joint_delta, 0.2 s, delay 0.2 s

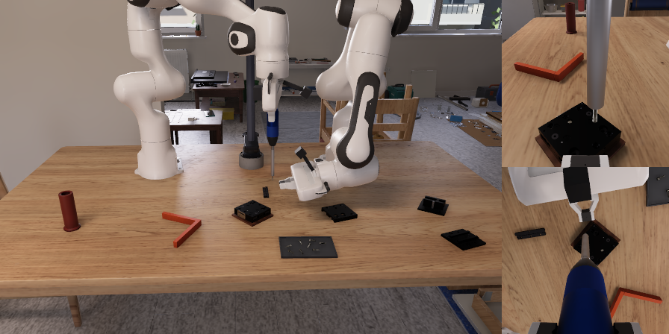R joints 29 -2 21 123 2 58 -32, 404 48 319, 0 2 -100, 99 -17 -1, 35. L joints -5 25 19 146 99 70 8, 410 84 103, -1 -98 -18, -100 1 0, 0. Camera 1541 -49 631, -92 3 -38, 3 100 0

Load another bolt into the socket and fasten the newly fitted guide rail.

R486472482635527401447465 L544446509514517370548500
